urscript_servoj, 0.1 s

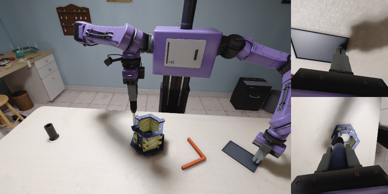R joints 115 59 77 118 70 111 107, 433 -209 318, 0 2 -100, -100 -7 0, 34. L joints 49 76 102 105 -86 -69 6, 443 366 29, 10 -10 -99, 69 73 0, 2. Torso joints 781. Base. Camera 889 -95 620, -82 -12 -56, -15 99 1
servoj([2.0120, 1.0296, 1.3512, 2.0534, 1.2261, 1.9413, 1.8724]) # right
rq_move(163) # right
servoj([0.8628, 1.3274, 1.7837, 1.8307, -1.5023, -1.2026, 0.1039]) # left
rq_move(250) # left
set_torso([0.781])
set_base([0.000, 0.000, 0.0000])

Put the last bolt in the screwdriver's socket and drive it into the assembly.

servoj([2.0134, 1.0302, 1.3530, 2.0542, 1.2271, 1.9419, 1.8729]) # right
rq_move(188) # right
servoj([0.8745, 1.3394, 1.7864, 1.8453, -1.4858, -1.2184, 0.1076]) # left
rq_move(246) # left
set_base([0.000, 0.000, -0.0002])
